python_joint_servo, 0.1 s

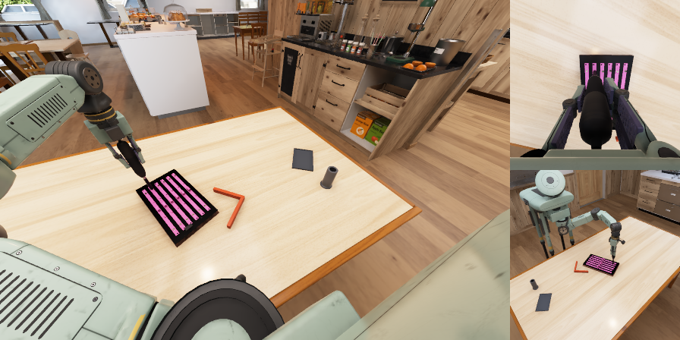R joints -55 112 88 77 69 96 -45, 784 143 179, 0 0 -100, 36 -93 0, 31. Torso joints 579. Base. Head -26 45. Camera 229 -36 551, 63 -31 -71, -44 -90 0
arm.servo_j([-0.965, 1.947, 1.536, 1.346, 1.205, 1.683, -0.777])
arm.gripper.move(0.031)
torso.move(0.579)
base.move(0.000, 0.000, 0.000)
head.move(-0.456, 0.787)

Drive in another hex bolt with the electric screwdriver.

arm.servo_j([-0.962, 1.948, 1.537, 1.341, 1.208, 1.684, -0.776])
arm.gripper.move(0.001)
